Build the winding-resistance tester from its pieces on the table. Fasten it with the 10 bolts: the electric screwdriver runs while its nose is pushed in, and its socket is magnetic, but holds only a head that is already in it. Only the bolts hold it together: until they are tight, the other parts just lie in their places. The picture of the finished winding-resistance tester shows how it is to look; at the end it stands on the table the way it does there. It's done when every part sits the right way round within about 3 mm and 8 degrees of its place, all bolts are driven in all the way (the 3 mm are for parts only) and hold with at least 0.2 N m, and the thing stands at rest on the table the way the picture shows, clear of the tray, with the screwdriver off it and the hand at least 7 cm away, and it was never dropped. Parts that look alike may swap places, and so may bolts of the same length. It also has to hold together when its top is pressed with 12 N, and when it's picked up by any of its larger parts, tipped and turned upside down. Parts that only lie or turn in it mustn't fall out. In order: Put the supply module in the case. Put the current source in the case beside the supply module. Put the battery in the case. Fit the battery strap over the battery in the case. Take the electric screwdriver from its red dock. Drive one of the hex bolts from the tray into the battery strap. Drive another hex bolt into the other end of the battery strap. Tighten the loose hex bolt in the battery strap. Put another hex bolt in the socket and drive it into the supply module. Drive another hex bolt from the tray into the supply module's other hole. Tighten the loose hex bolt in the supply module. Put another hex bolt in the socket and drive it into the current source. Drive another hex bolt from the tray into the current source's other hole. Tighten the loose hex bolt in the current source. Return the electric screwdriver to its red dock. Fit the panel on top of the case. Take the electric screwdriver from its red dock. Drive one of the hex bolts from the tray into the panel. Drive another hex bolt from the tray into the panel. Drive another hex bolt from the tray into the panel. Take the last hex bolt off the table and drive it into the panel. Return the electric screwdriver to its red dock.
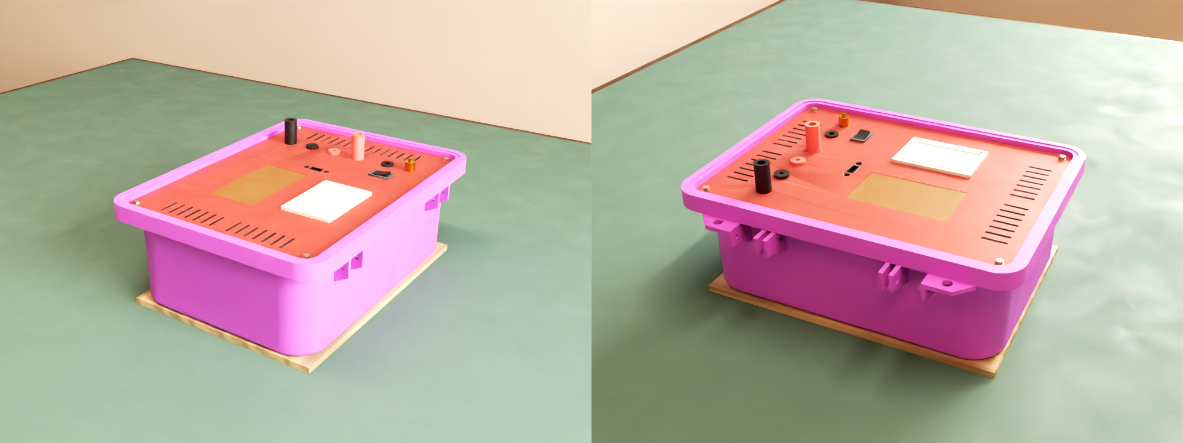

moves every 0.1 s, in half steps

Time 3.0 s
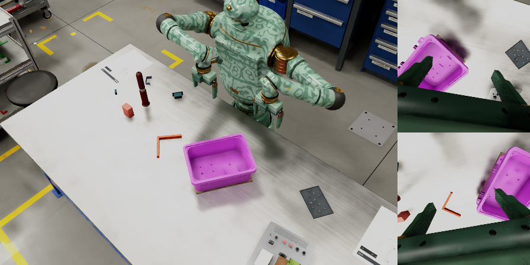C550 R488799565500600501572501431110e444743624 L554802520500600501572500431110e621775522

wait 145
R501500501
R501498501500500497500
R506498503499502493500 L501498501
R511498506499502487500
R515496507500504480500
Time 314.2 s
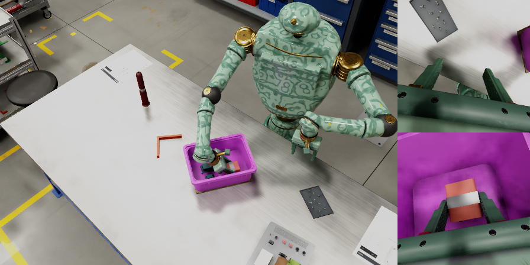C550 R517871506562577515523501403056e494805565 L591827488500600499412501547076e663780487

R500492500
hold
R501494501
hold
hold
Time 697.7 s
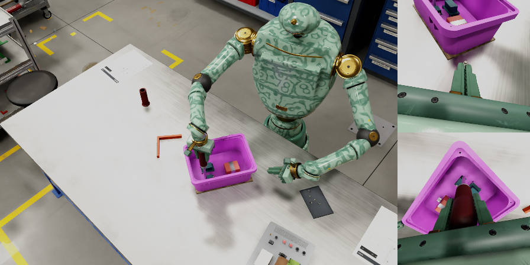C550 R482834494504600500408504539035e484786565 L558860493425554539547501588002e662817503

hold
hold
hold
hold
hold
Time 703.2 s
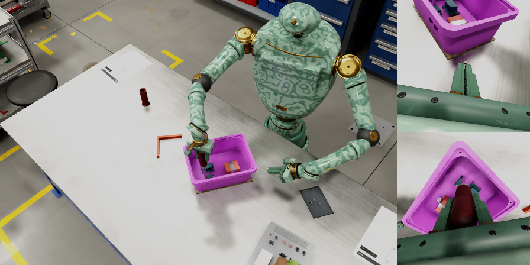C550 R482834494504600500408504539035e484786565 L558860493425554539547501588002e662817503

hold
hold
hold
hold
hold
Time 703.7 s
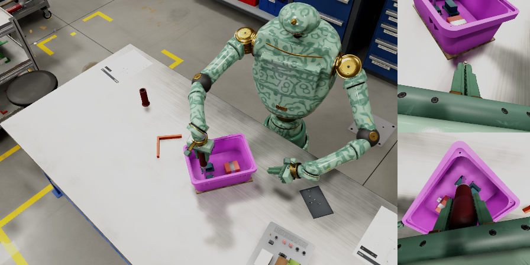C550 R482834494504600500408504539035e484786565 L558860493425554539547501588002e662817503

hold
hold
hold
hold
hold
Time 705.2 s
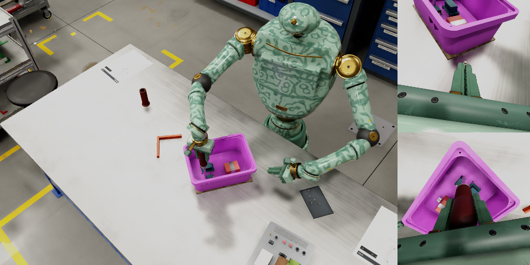C550 R482834494504600500408504539035e484786565 L558860493425554539547500588002e662817503

R500498500
R499492501
R500484500500498500500
R500468500499492501500
R503450500499482501500
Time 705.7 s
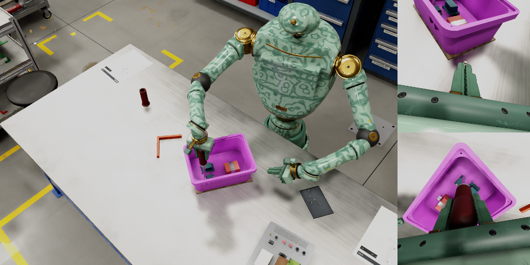C550 R482830493504600500406504535035e483784565 L558860493425554540547500588002e662817503

R508438503499468501500
R514430503499456504500
R524432505497446506500
R537442506497438506500
R547468508499434504500
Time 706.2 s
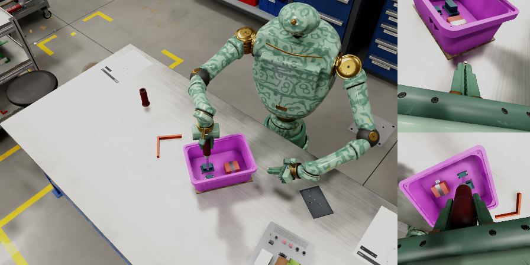C550 R489814494500600499401499488035e482778565 L558860493425554540547500588002e662816503

R548498506501434504500
R542532506501438504500
R532552505499446504500
R520558503500460503500
R510550502501474501500
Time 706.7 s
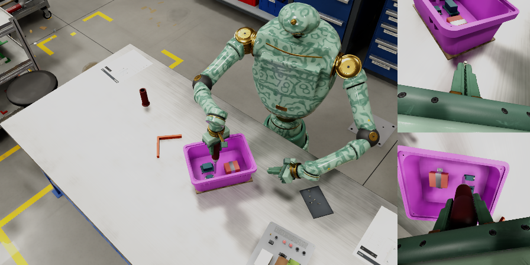C550 R497825495497600499418496443035e485787565 L558860493425554540547500588002e662817503

R503534500501488501500
R500518500500496500500
R501504501
hold
hold
hold
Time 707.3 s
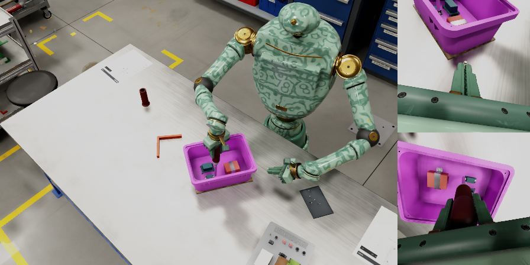C550 R497829495497600499420497440035e486791565 L558860493425554540547500588002e662816503

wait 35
R499498501
R496500504
R494504506
R494504506
R493504504
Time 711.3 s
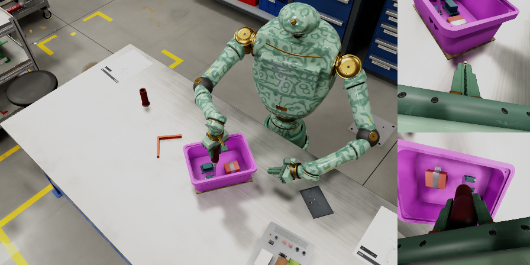C550 R496831496497600499420497440035e485792566 L558860493425554540547500588002e662817503

R493504504
R497504503
R500502503
R503500503
R501500501
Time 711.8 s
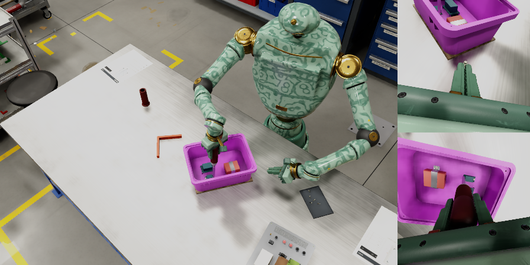C550 R495832496497600499420497440035e485793567 L558860493425554540547500588002e662817503

R501500501
R501500501
R500500503
R500500503
R500500500
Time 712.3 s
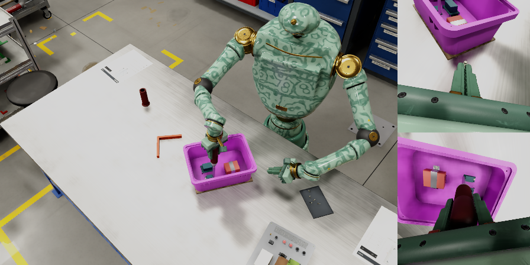C550 R495833497497600499420497440035e485794567 L558860493425554540547500588002e662817503

R500502500
R501496501
hold
hold
hold
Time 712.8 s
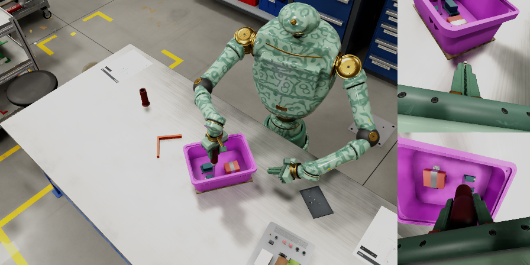C550 R495833497497600499420497440035e485794567 L558860493425554540547500588002e662817503

hold
hold
hold
hold
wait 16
R500498500
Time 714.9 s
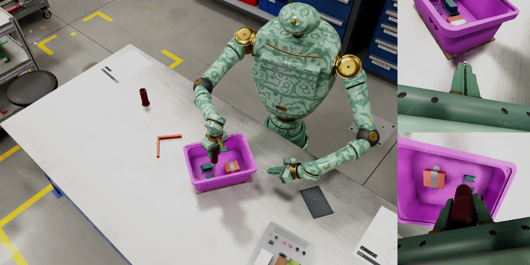C550 R495833496497600499420497440035e485794567 L558860493425554540547500588002e662817503

R499498499
R499498499
R501500499
R504498501
R506498503
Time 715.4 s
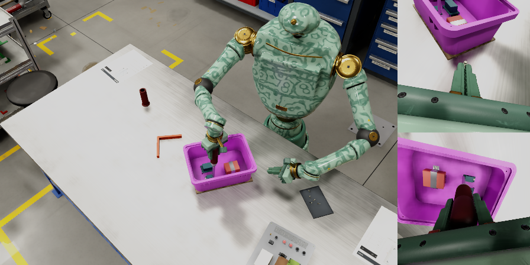C550 R495833496496600499420497440035e486793566 L558860493425554540547500588002e662817503

R503498506
hold
R499498504
R497498503
R497498500
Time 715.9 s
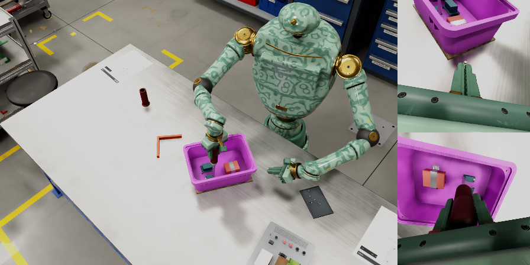C550 R495833497497600498420496440035e485794568 L558860493425554540547500588002e662817503

R500498497
hold
hold
R501498501
R501500501
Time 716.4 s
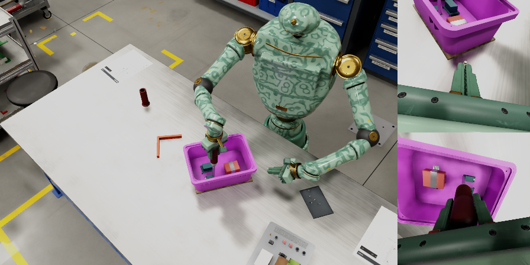C550 R495833496497600499420497440035e485794567 L558860493425554540547500588002e662817503

R501504501
R501502501
R501504501
hold
R500506500
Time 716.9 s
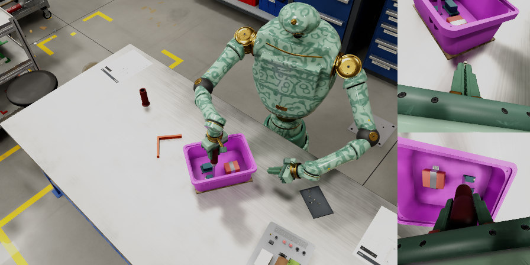C550 R495834496496600499420496440035e485794567 L558860493425554539547500588002e662816503

hold
hold
R501506501
hold
hold
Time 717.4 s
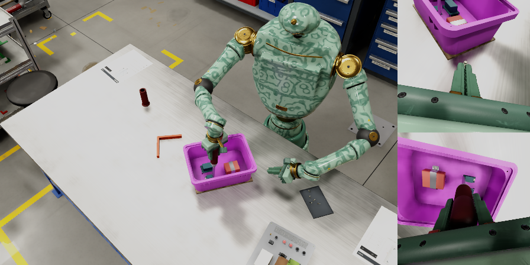C550 R495834496496600499420496440035e486794567 L558860493425554540547500588002e662817503

hold
R500506500
R500506500
R500506500
R501508501
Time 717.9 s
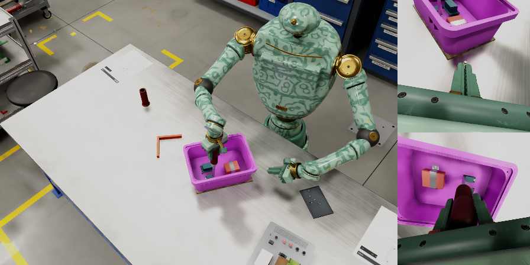C550 R495834496496600499421497439035e486794567 L558860493425554539547501588002e662817503

hold
hold
hold
hold
hold
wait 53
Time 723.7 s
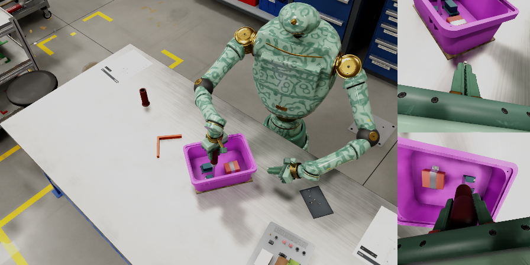C550 R495834496496600499420496440035e486794567 L558860493425554539547501588002e662817503

hold
hold
hold
hold
hold
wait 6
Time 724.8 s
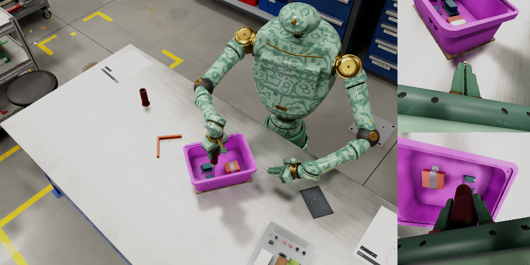C550 R495834496496600499420496440035e486794567 L558860493425554539547501588002e662817503

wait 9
R500504500
R500502500
R500496500
R501486501
R501472501
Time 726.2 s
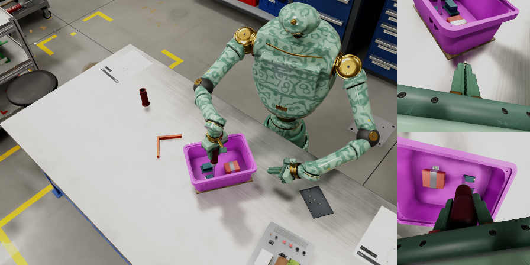C550 R495834496496600499420497440035e485794567 L558860493425554540547500588002e662817503

R501452501
R501436501
R500426500
R500422500
R504422501
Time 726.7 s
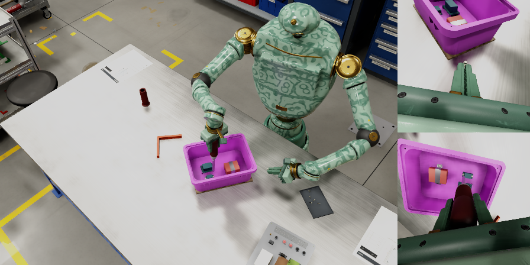C550 R495817496497600499420497440035e483783565 L558860493425554540547500588002e662816503

R514424503499496496500
R528428503499492493500
R547440502496488490500
R565454501493484487500
R582466504492480483500
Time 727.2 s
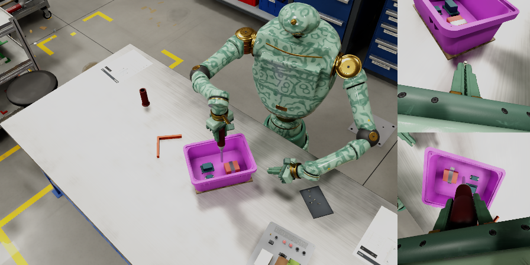C550 R505801497504600496426500433035e483772564 L558860493425554540547500588002e662817503

R593478504492478483500
R599488504490480484500
R600494506493484487500
R597500506494490491500
R595508506497494494500
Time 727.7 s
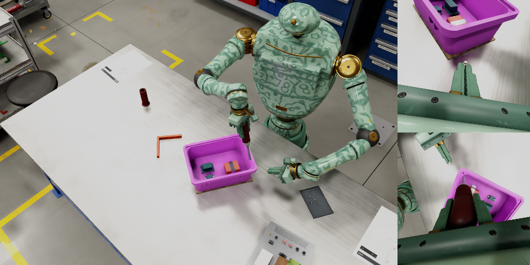C550 R531798498518598490438503422035e488775559 L558860493425554540547500588002e662816503

R582522504499496496500e536528477
R566534503
R548542501
R528544500
R514536500
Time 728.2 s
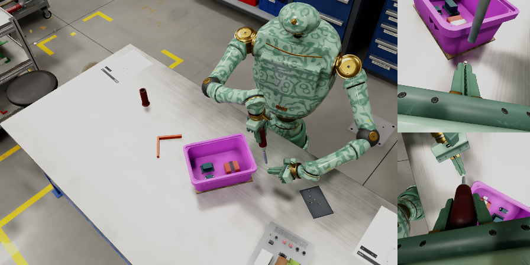C550 R547808498519598490439504421035e496784555 L558860493425554540547500588002e662816503

R508524500
R504512501
hold
R499498501
hold
hold
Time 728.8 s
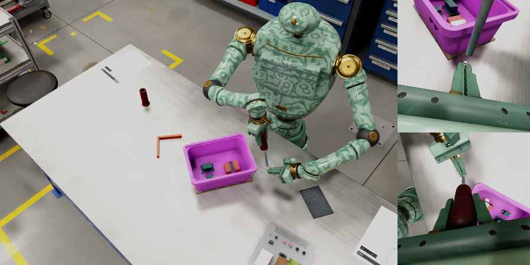C550 R548812498520598490439504421035e497787555 L558860493425554540547500588002e662816503

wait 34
R503498500
R507502499
R509504497499500499500
R509504497
R509502497
